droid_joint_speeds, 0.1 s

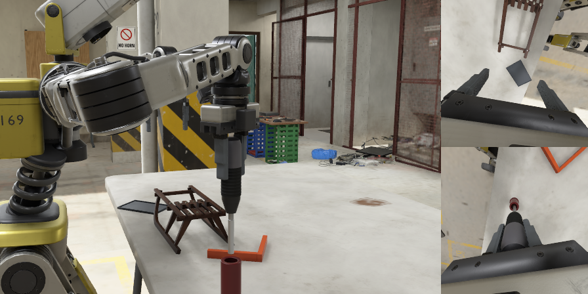R joints 112 86 -96 127 -79 102 -79, 312 -345 266, 0 0 -100, 86 50 0, 37. L joints 96 69 -77 128 -77 103 -28, 330 261 276, 0 -1 -100, -100 -3 0, 103. Torso joints 405. Base. Camera 22 -1134 447, 32 93 -16, 95 -32 0

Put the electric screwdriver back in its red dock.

[-0.11, 0.04, -0.09, 0.06, -0.13, -0.15, -0.01, 0.75, -0.15, 0.04, -0.04, 0.06, -0.15, -0.12, -0.02, 0.06, 0.056, 0.000, 0.000, 0.00]
